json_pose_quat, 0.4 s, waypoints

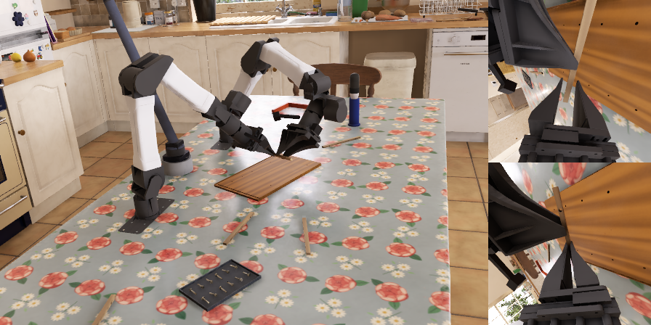R 319 35 828, 41 57 -72, -33 -64 -69, 5. L 353 28 832, -32 -65 -69, 40 57 -72, 24. Camera 767 -1321 1389, -34 86 -38, 94 34 -7
{"right": {"position": [0.319, 0.035, 0.828], "rotation": [0.352, -0.895, 0.239, -0.133], "gripper": 0.005}, "left": {"position": [0.353, 0.028, 0.832], "rotation": [0.068, -0.258, -0.882, 0.389], "gripper": 0.024}}

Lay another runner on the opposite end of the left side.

{"right": {"position": [0.323, 0.014, 0.828], "rotation": [0.325, -0.860, 0.384, -0.083], "gripper": 0.002}, "left": {"position": [0.364, 0.090, 0.840], "rotation": [0.018, -0.301, -0.890, 0.342]}}
